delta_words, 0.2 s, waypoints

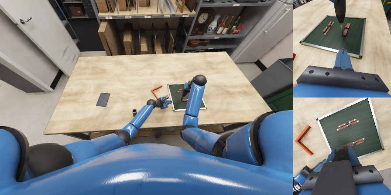R 328 663 468, 4 94 34, 99 0 -11, 37. L 211 768 416, 78 51 35, 27 23 -94, 2. Base. Camera 829, 0 86 52, 100 0 0

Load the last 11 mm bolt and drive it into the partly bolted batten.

R down 4 tipaway 0 close 10 L right 48 down 10 near 2 tipnear 7 ccw 2 tipright 2 close 1 B500500500
